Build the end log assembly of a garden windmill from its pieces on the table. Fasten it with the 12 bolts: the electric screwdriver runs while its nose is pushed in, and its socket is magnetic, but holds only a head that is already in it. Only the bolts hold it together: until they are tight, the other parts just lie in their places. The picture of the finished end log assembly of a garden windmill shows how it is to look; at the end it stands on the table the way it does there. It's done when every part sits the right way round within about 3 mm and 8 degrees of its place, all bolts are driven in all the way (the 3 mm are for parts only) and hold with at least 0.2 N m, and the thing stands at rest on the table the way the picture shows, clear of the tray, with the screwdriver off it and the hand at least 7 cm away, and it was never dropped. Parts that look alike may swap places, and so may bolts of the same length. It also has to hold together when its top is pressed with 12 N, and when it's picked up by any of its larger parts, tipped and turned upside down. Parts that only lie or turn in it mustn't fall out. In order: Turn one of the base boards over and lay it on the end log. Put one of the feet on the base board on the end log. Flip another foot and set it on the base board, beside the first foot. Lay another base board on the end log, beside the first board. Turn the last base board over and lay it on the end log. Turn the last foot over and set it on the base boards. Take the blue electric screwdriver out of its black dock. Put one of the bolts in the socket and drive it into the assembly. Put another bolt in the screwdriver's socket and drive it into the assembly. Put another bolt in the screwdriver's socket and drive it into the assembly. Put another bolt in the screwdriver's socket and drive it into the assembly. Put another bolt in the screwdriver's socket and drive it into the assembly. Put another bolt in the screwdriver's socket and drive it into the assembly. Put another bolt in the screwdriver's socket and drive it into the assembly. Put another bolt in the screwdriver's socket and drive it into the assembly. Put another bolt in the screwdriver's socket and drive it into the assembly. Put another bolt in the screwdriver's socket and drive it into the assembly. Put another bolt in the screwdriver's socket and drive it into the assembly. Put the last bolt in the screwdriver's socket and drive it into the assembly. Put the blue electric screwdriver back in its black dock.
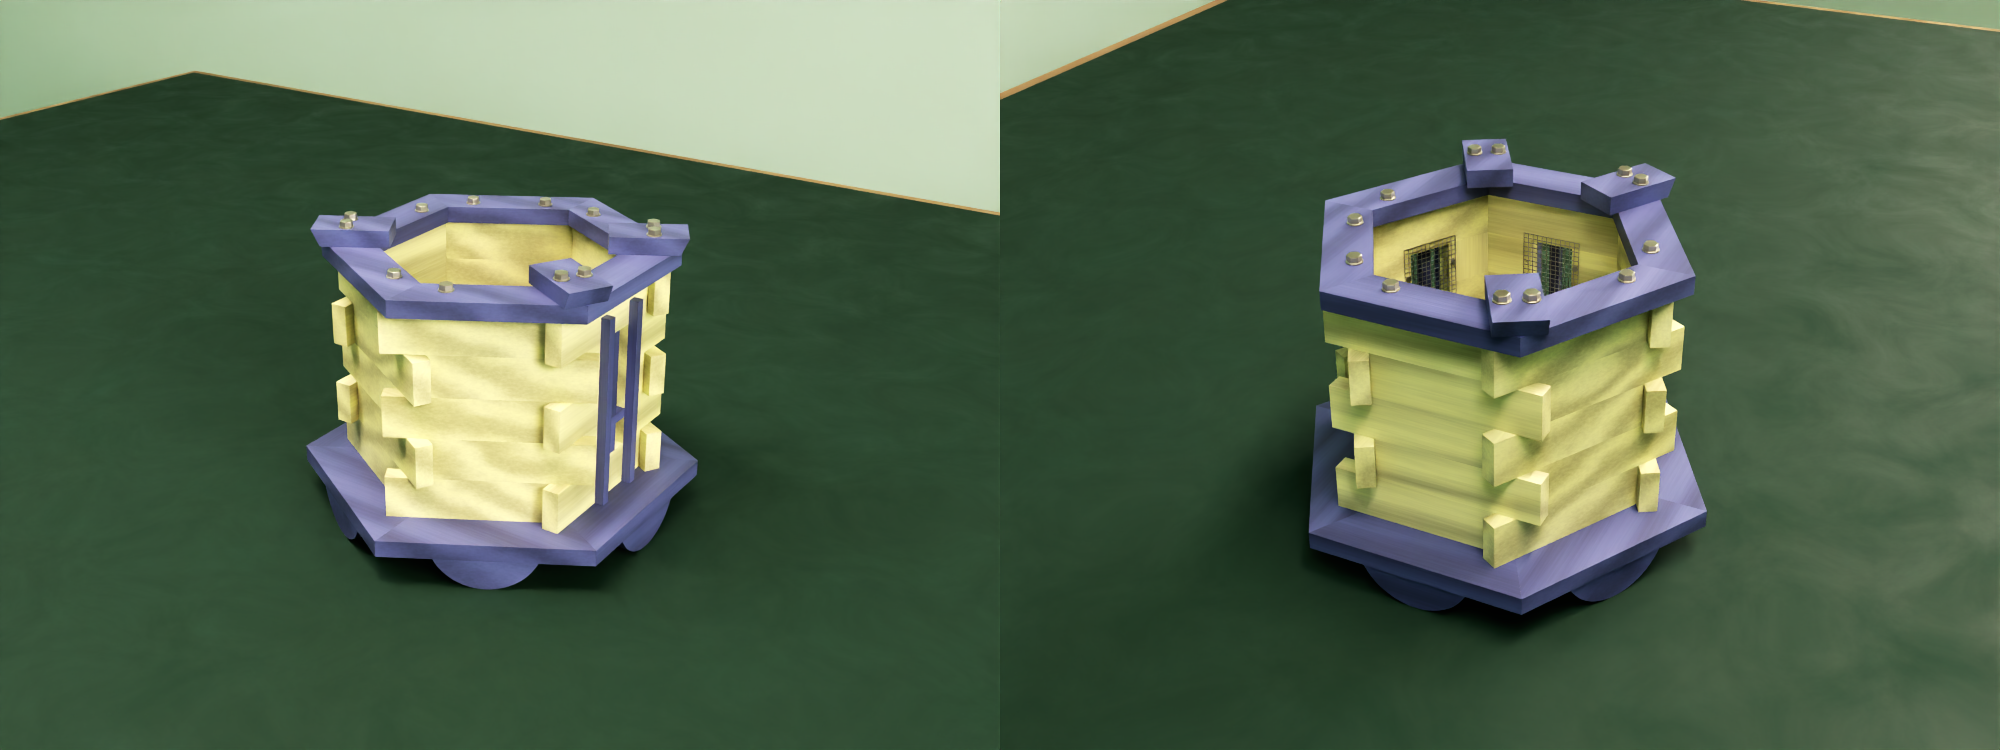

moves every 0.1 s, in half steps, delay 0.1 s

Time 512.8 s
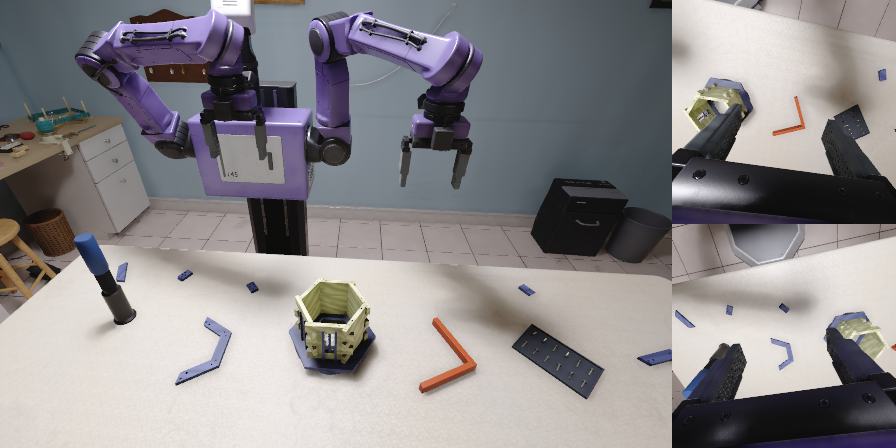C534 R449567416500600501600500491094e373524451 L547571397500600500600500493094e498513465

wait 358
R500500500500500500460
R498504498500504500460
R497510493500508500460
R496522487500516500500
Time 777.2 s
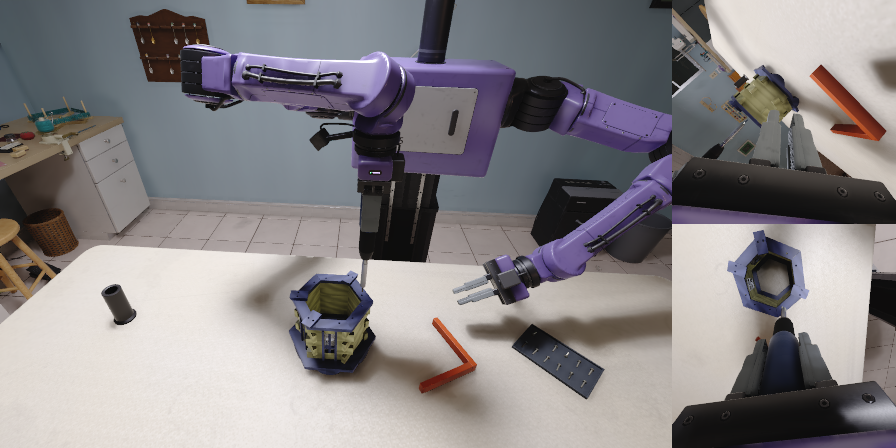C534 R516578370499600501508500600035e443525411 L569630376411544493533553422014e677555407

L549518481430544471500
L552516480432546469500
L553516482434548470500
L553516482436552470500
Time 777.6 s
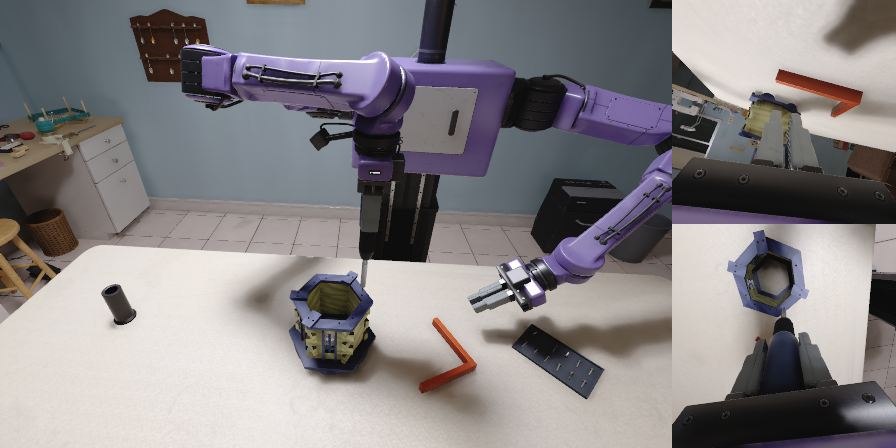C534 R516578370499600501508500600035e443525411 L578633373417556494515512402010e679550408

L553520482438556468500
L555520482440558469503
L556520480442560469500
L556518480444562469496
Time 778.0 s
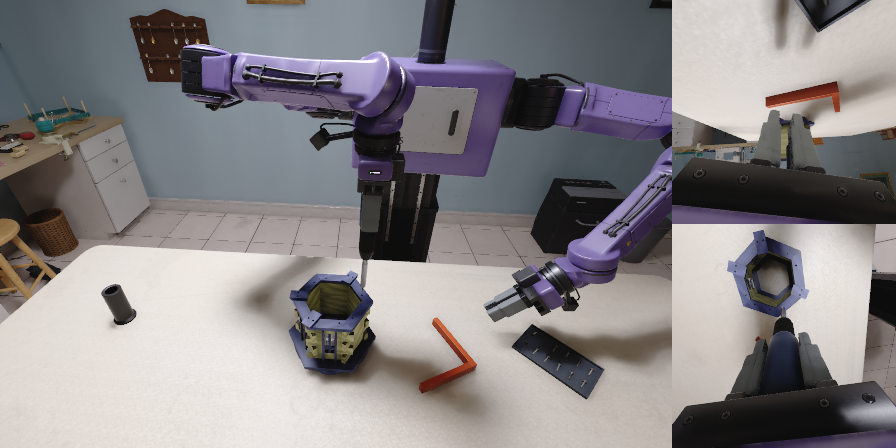C534 R516578370499600501508500600035e443525411 L587636370427568497483477404013e679546408

L556518480446566468500
L555518482451568466500
L555518482454570467500
L555520484458572467500
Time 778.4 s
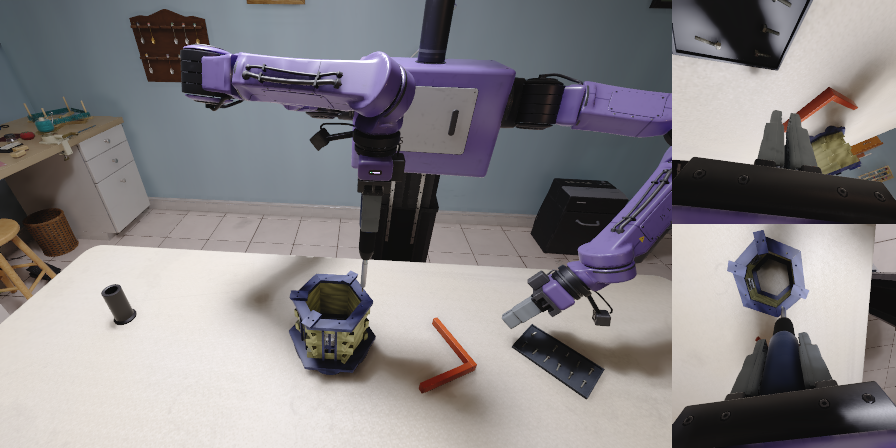C534 R516578370499600501508500600035e443525411 L596639367440580499444457429008e679543409

L555520484460574468500
L555518486465576466500
L557516484467578465500
L561514485473580466500
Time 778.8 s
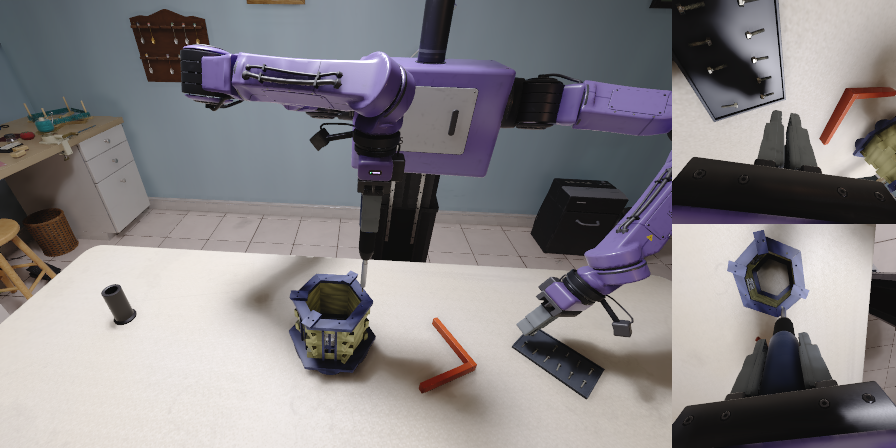C534 R516578370499600501508500600035e443525411 L605642365456590503414459470008e678541406

L561512483475582466500
L561514485481584467500
L561514485485586465500
L561514485491586464500e477490466
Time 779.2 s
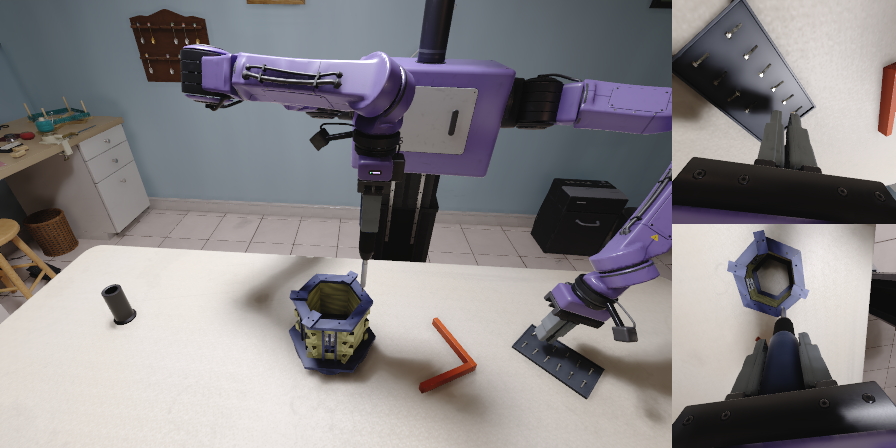C534 R516578370499600501508500600035e443525411 L615644362476597506405476519008e676539403

Re501504496 L561512485495584465500
L555512486499578467500
L548512489502570472500
L536508491503554478500
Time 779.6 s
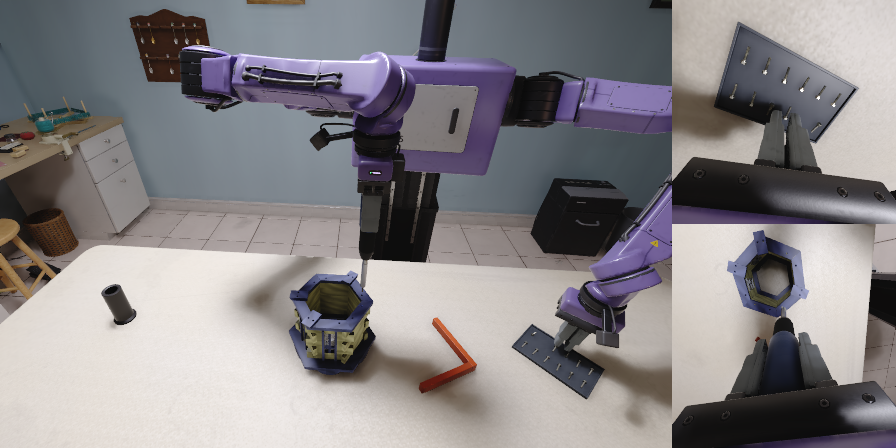C534 R516578370499600501508499600035e443525410 L625646359499600509422494562008e672538398

L525504494504538484500
L515502496502520490500
hold
hold
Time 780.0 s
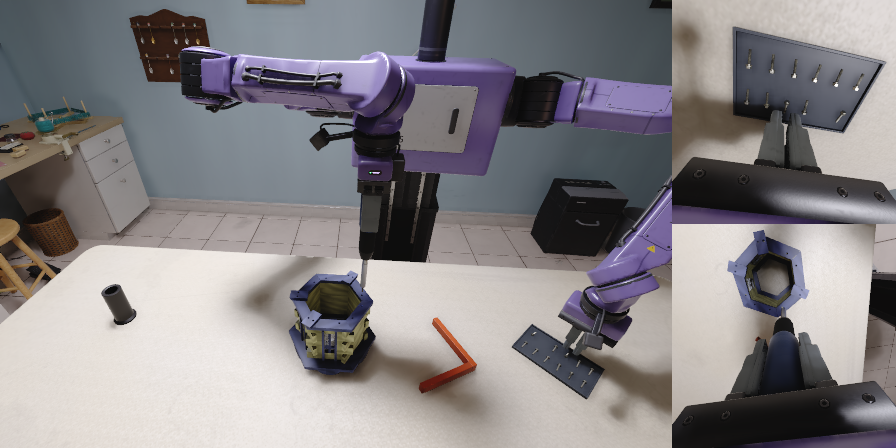C534 R516578370499600501508500600035e443525410 L629647358510599510437499577008e669537394

L500498500500500500500
hold
hold
hold
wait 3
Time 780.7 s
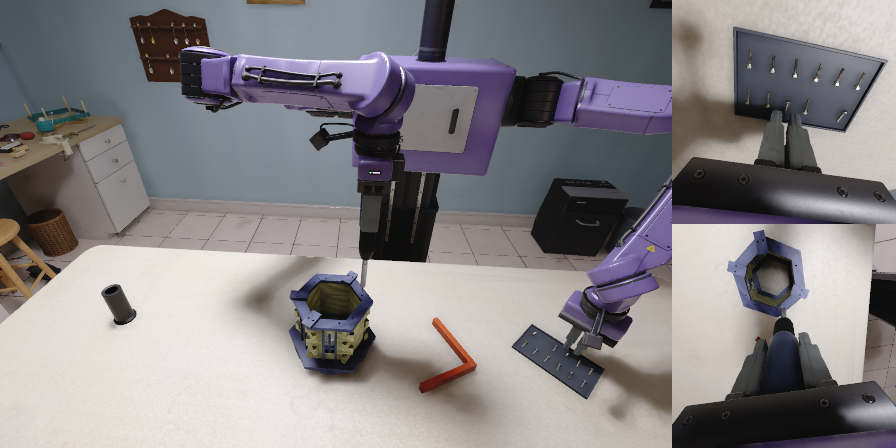C534 R516578370499600501508499600035e443525410 L629647358510599509437499578008e669537394

hold
hold
hold
hold
hold
